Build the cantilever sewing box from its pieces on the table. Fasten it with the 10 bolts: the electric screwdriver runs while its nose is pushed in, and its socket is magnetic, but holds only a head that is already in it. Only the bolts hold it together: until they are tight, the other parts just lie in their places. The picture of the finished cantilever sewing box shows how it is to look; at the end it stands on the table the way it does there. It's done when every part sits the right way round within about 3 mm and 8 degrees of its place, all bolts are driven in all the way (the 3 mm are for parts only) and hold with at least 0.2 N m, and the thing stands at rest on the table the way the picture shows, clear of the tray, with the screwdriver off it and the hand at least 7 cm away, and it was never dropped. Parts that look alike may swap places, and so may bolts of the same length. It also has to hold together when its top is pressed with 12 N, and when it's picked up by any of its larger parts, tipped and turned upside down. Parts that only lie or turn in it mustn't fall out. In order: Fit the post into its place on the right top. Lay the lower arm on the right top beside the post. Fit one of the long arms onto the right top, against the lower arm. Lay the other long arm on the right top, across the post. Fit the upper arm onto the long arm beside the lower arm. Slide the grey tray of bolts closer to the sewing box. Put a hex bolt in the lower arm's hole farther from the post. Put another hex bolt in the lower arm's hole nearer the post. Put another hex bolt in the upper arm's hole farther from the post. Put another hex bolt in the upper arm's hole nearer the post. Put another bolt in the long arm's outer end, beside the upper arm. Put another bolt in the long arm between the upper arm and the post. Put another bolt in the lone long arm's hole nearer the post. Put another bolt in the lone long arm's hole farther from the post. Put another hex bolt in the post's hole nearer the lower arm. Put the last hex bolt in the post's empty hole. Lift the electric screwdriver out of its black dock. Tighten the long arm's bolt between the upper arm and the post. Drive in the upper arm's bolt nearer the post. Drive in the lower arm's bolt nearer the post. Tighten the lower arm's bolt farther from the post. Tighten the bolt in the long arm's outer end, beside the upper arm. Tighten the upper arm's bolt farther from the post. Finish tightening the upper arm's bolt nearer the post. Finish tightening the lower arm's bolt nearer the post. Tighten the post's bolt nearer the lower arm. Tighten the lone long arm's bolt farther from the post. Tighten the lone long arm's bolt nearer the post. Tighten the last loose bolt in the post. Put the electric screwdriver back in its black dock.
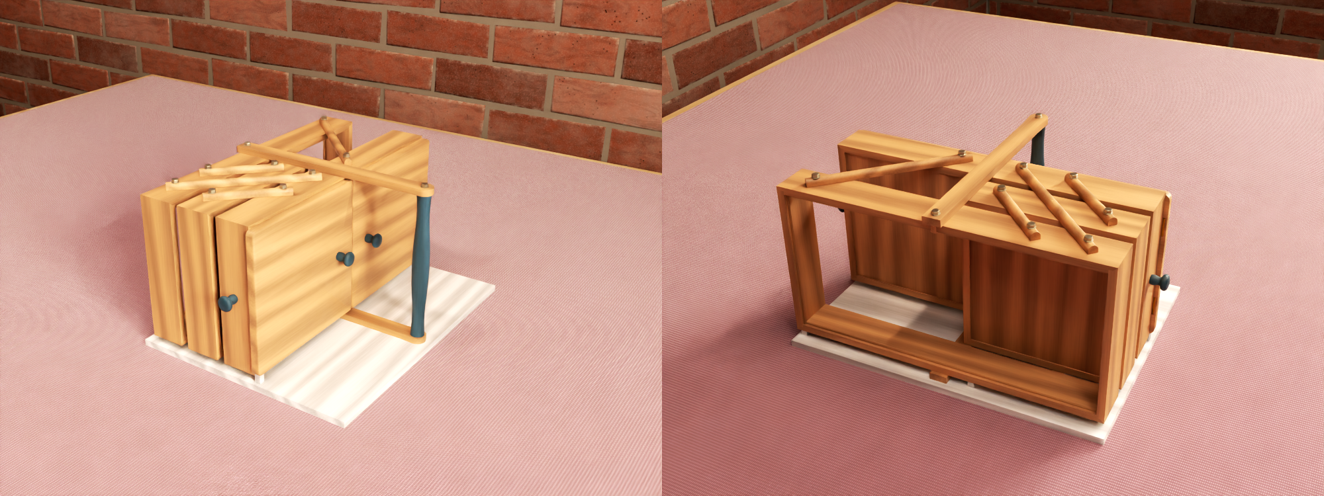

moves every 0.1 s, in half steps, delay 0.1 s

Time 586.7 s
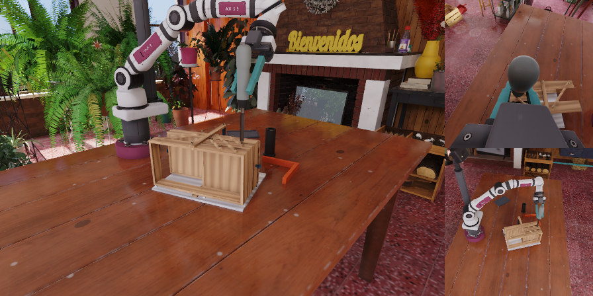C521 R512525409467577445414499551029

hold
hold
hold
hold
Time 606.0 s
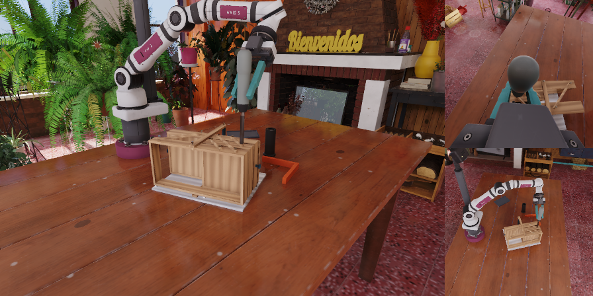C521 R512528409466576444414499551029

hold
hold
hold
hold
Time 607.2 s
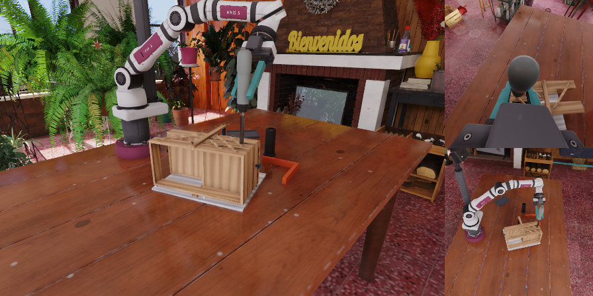C521 R512528409466576444414499551029

hold
hold
hold
hold
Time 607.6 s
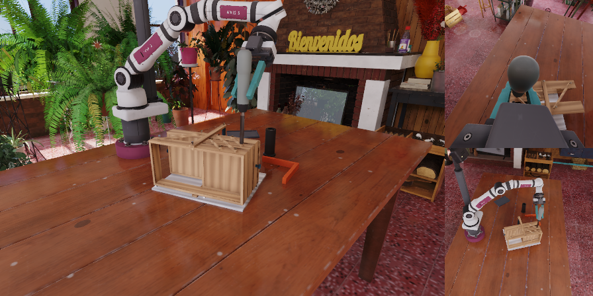C521 R512528409466576444414499551029

hold
hold
hold
hold
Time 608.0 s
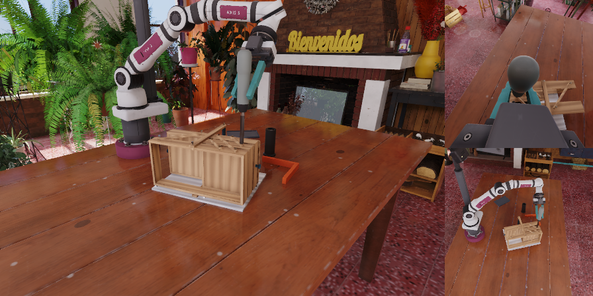C521 R512528409466576444414499551029

hold
hold
hold
hold
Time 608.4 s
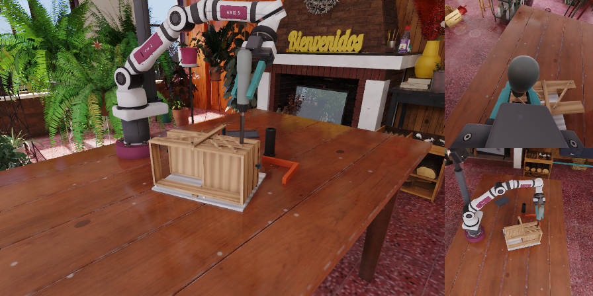C521 R512528409466576444414499551029

hold
hold
hold
hold
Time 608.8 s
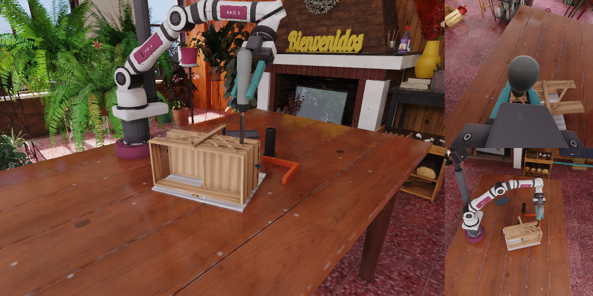C521 R512528409466576444414499551029

hold
hold
hold
hold
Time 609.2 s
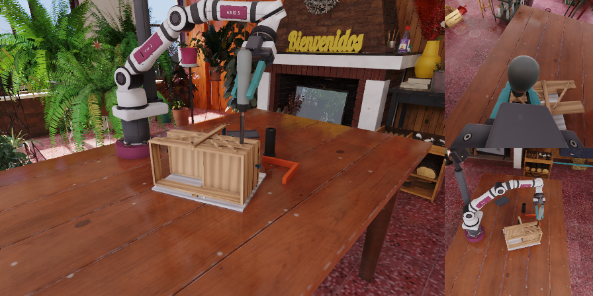C521 R512528409466576444414499551029

hold
hold
R500506500
R501506498
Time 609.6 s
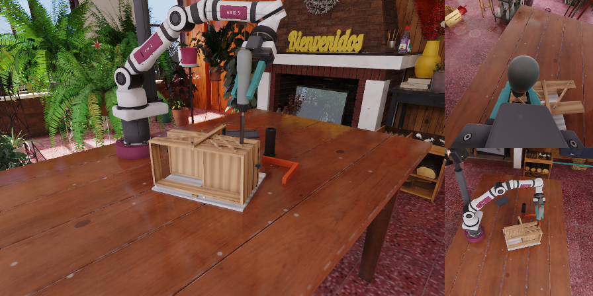C521 R512528409466576444414499551029

R501496498
R500470500
R499454506
R495462518
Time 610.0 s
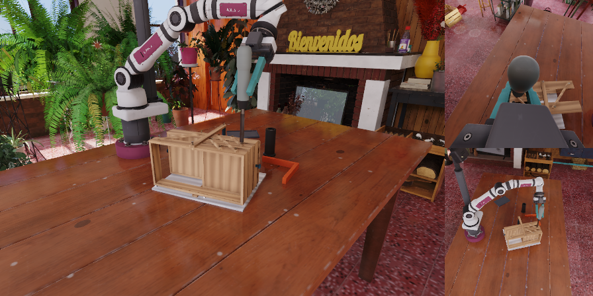C521 R512524409466576445414499551029

R489482531
R484494544
R481498549
R481500545
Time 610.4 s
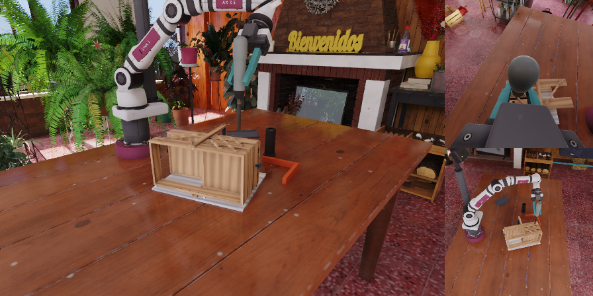C521 R509521416467576444414500551029

R484500537501500498500
R488500525
R490500517501502498500
hold
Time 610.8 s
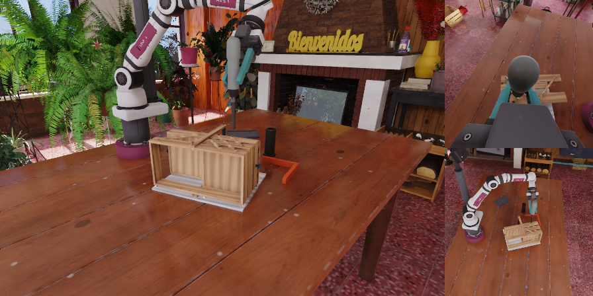C521 R506521423467577445414501551029

hold
hold
hold
hold
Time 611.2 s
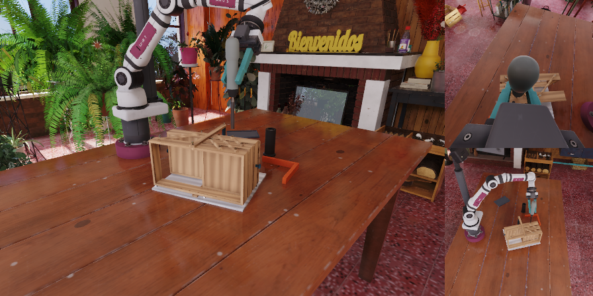C521 R506521423467577445414501552029

hold
hold
hold
hold
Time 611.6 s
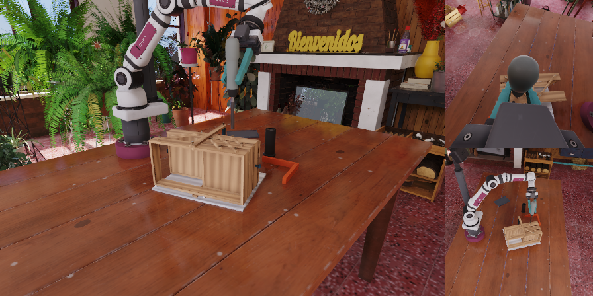C521 R506521423467577445414501552029

hold
hold
hold
hold
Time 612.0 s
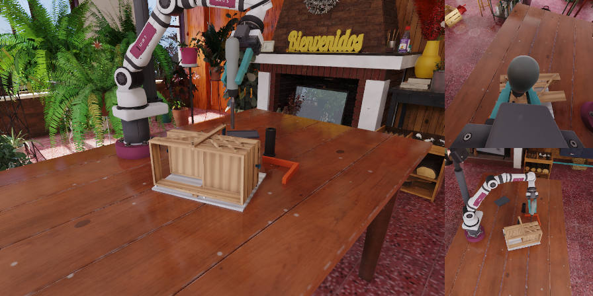C521 R506521423467577445414501552029

hold
hold
hold
hold
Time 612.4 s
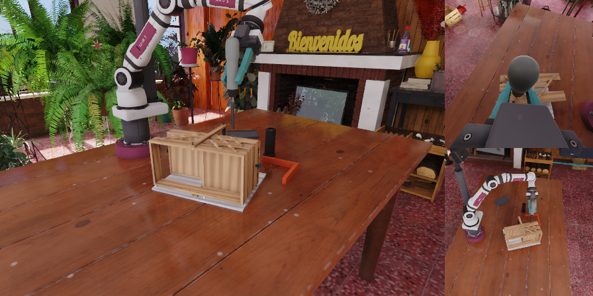C521 R506521423467577445414501552029

hold
hold
hold
R500506500
R501516498
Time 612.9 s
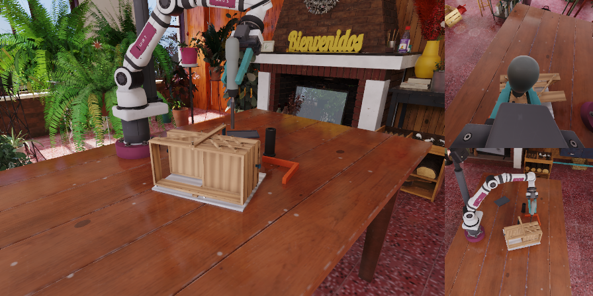C521 R506521423467577445414501552029

R501520498
R500518500
R500512500
R500508500
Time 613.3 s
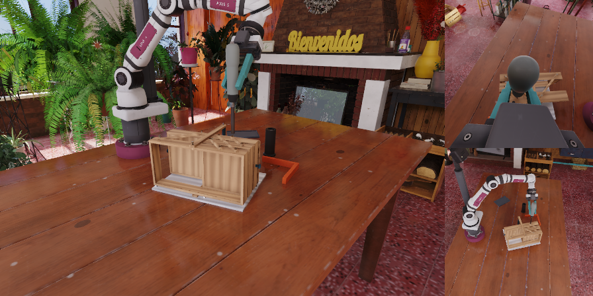C521 R506525423467577445414501552029

R500504500
hold
R501502503
hold
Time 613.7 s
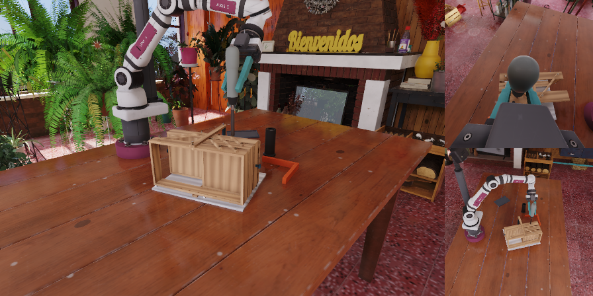C521 R506526423467577445414501552029

hold
R500502500
hold
hold
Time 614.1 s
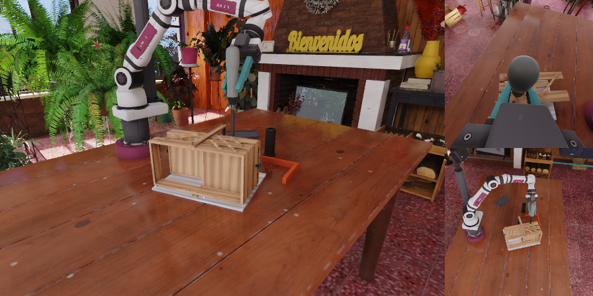C521 R506526423467576445414501552029

R500506500
R500508500
hold
R500506500
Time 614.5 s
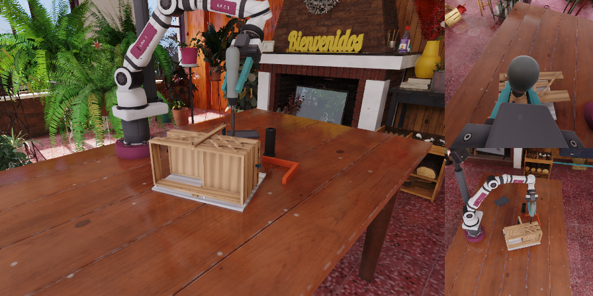C521 R506527423467576445414501552029

hold
R500506500
hold
hold
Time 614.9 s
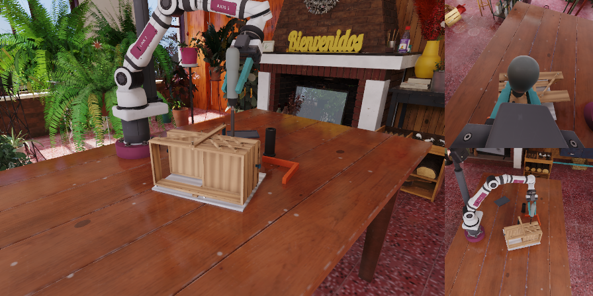C521 R506527423467576445414500552029

R500504500
R500506500
hold
hold
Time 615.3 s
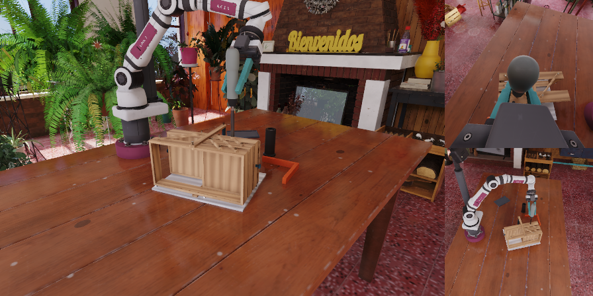C521 R506527423467576445414500552029

R500506500
hold
hold
hold
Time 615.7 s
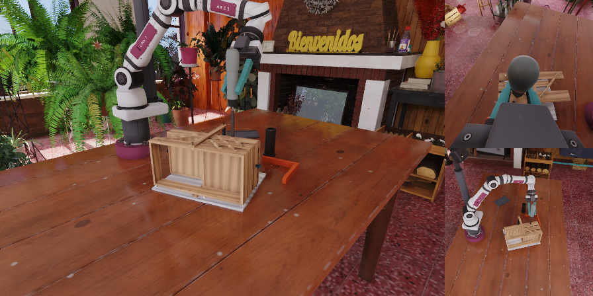C521 R506528423467576445414501552029

hold
R500506500
hold
hold
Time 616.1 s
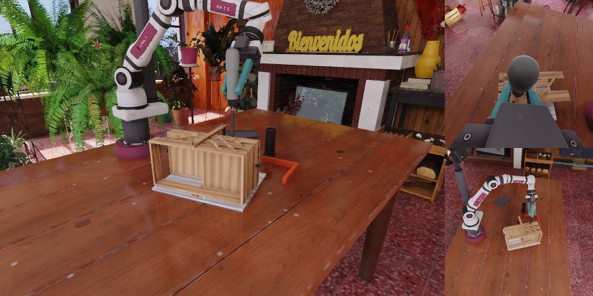C521 R506528423467576445414500552029

hold
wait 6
R500506500
hold
hold
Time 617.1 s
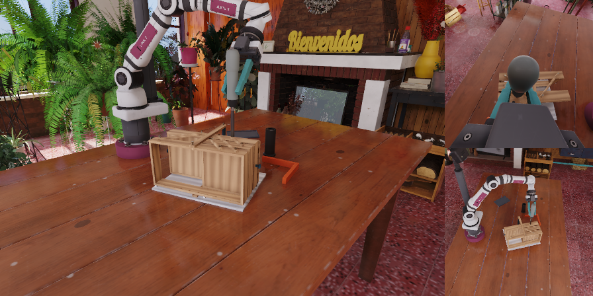C521 R506528423467576444414501552029

hold
hold
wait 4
R499506497
R500502496
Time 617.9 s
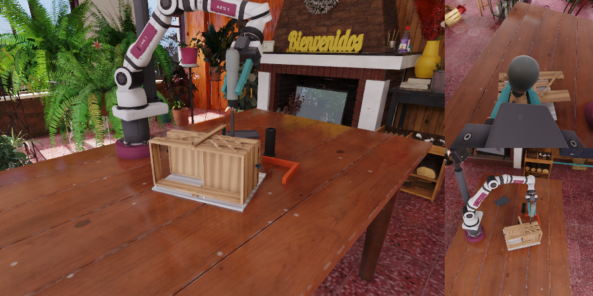C521 R506528423467576444414501552029

R499480497
R498456499
R483456493
R464474486
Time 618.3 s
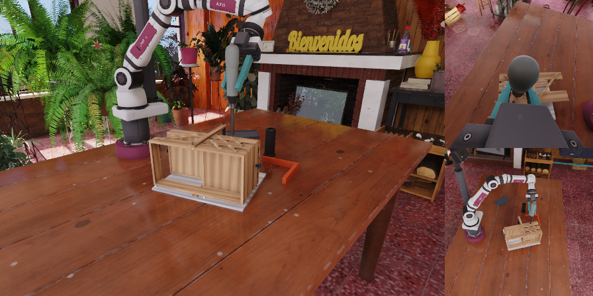C521 R506524423467577445414500552029

R448490482
R444496482
R453498482
R466498487
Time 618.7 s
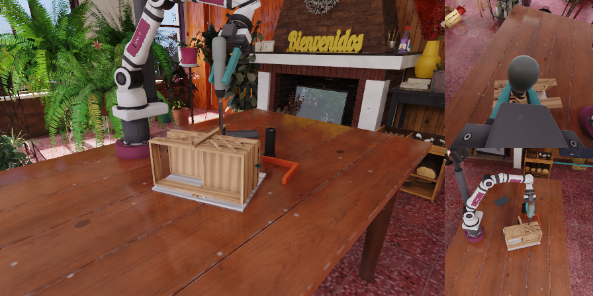C521 R497521419468577445414501551029

R482500495
hold
R500498500
hold
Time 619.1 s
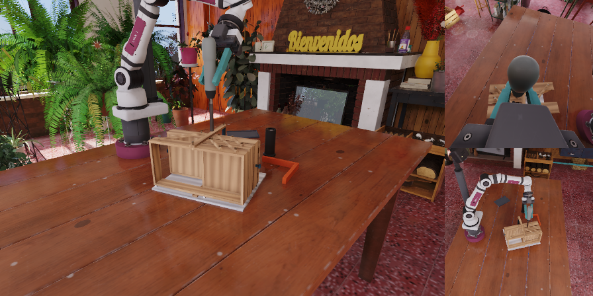C521 R492521418467577445414500552029

hold
hold
R500498500
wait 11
R500500500
R500510500
R501518498
R501520498
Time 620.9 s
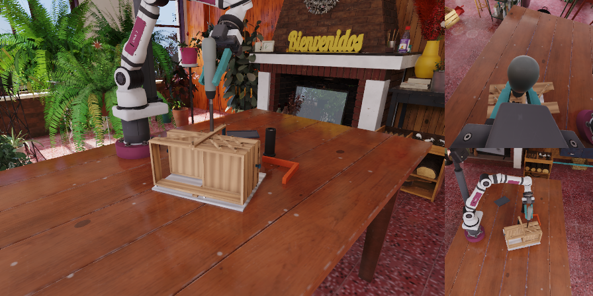C521 R492522417467577445414501552029

R500516500
R499512502
R502508501
R502504501
